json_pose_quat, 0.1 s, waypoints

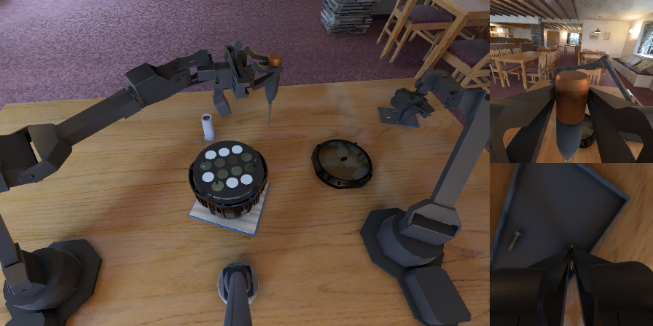R 531 -716 15, -1 0 -100, -96 -27 1, 2. L 367 -122 383, 13 -99 -7, -99 -13 0, 31. Head -6 54. Camera -87 -8 659, 59 -6 -81, -10 -99 0
{"right": {"position": [0.531, -0.716, 0.015], "rotation": [0.002, 0.796, -0.606, -0.003], "gripper": 0.002}, "left": {"position": [0.367, -0.122, 0.383], "rotation": [0.450, 0.550, -0.482, 0.513], "gripper": 0.031}, "head": [-0.104, 0.942]}

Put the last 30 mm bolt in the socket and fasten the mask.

{"right": {"position": [0.531, -0.716, 0.025], "rotation": [0.002, 0.794, -0.607, 0.000], "gripper": 0.001}, "left": {"rotation": [0.452, 0.547, -0.481, 0.514], "gripper": 0.026}, "head": [-0.092, 0.942]}
